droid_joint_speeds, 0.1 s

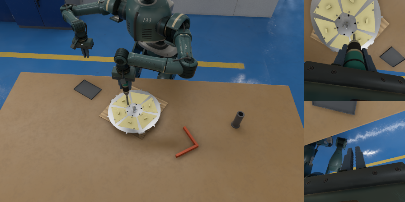R joints 64 61 -56 130 -93 106 40, 346 -239 141, 1 0 -100, 42 -91 0, 8. L joints 98 39 -86 103 -82 97 90, 447 147 197, 0 0 -100, 42 -91 0, 36. Torso joints 314. Base. Camera 1065 728 1173, -50 -34 -80, -56 83 0

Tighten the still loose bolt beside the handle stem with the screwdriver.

[0.00, -0.01, 0.00, 0.00, 0.00, 0.00, 0.00, 0.92, -0.02, 0.04, -0.01, 0.01, -0.02, -0.02, -0.03, 0.80, 0.000, 0.000, 0.000, 0.00]
